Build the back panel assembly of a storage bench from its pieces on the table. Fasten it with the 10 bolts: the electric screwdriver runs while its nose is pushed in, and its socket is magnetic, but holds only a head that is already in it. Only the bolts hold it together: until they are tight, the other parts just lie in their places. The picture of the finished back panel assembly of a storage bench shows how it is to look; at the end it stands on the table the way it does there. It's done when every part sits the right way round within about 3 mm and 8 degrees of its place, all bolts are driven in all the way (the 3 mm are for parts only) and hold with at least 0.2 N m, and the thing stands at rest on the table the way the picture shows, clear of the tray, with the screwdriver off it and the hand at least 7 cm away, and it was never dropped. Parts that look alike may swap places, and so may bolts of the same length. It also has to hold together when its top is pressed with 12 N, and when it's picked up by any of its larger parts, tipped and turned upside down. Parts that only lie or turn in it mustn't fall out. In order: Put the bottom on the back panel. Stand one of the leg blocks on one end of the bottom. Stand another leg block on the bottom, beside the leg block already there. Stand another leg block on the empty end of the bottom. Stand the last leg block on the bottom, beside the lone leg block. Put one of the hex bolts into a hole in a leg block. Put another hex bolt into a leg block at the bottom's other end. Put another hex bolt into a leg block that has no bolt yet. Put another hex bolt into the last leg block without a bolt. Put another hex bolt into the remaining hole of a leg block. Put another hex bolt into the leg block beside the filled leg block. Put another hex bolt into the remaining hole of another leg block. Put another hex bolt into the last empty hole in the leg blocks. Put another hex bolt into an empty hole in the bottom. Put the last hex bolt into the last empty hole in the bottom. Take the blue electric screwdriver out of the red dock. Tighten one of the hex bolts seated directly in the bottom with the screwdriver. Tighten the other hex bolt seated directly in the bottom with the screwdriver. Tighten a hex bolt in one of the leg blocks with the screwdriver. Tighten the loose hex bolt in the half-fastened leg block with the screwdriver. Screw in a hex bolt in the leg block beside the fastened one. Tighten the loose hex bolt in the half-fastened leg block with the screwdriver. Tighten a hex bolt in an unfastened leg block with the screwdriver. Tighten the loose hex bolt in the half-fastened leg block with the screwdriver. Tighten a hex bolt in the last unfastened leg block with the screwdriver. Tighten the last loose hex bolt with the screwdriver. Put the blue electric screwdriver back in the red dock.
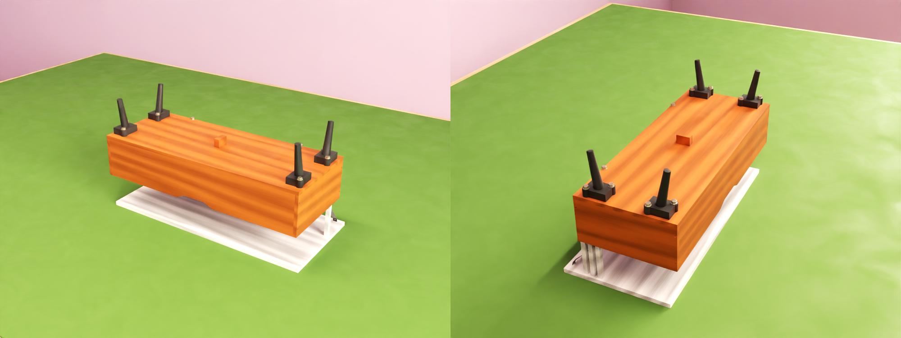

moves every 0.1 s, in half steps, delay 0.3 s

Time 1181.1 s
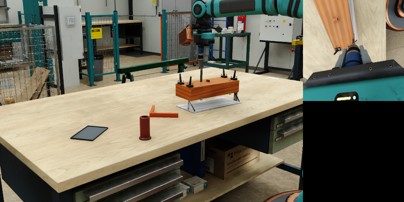C515 R558566668498600499558500418037

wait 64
R502498500
R502502500
R502506500
R500508500
R500508500
R500506500
R502504500
R502502500
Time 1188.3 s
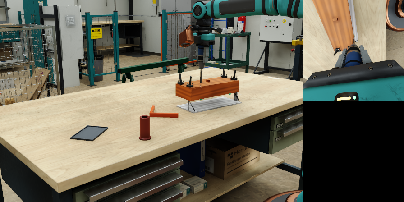C515 R558568668498600499558500418037

R502502500
R502504500
hold
R502504500
R501504498
